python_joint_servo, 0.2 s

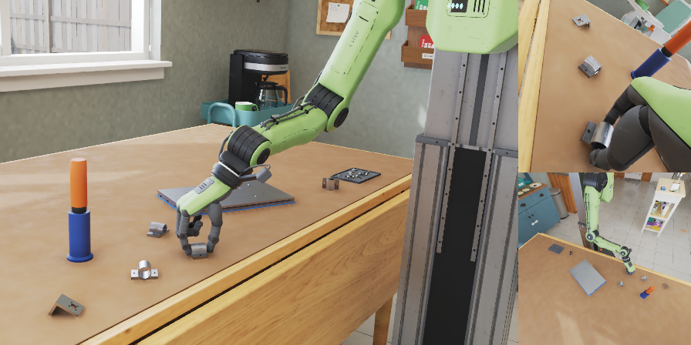R joints -1 23 85 -54 39, 468 -365 15, 0 -1 -100, 84 -54 0, 17, tips 14 22 125, 15 65 125, 6 43 74, -10 40 66. Torso joints 794. Base. Camera 1364 333 466, -82 -52 -25, -54 84 5
arm.servo_j([-0.021, 0.395, 1.491, -0.944, 0.679])
arm.gripper.move(0.017)
arm.move_thumb(0.014, 0.022, 0.125)
arm.move_index(0.015, 0.065, 0.125)
arm.move_middle(0.006, 0.043, 0.074)
arm.move_ring(-0.010, 0.040, 0.066)
torso.move(0.794)
base.move(0.000, 0.000, 0.000)

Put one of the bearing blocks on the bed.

arm.servo_j([-0.020, 0.398, 1.483, -0.933, 0.681])
arm.gripper.move(0.008)
arm.move_thumb(0.015, 0.030, 0.124)
arm.move_index(0.015, 0.060, 0.125)
